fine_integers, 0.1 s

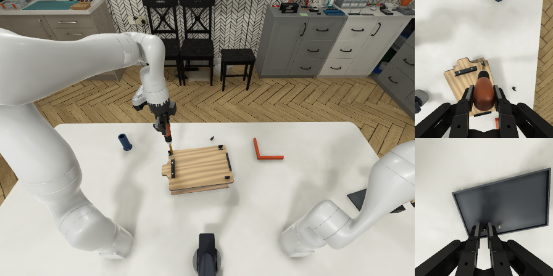R 187 -685 788, 0 1 -100, 4 -100 -1, 12. L 422 160 1037, 1 0 -100, 99 -15 1, 34. Camera -84 -1 1581, 63 -1 -77, -1 -100 0
18676,-68524,78850,-31332,-667,-59,1198,42158,15984,103699,23760,20416,64,3430

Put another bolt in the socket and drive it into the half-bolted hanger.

18676,-68529,78855,-31332,-663,-60,1,41990,15990,103681,23771,20410,70,29
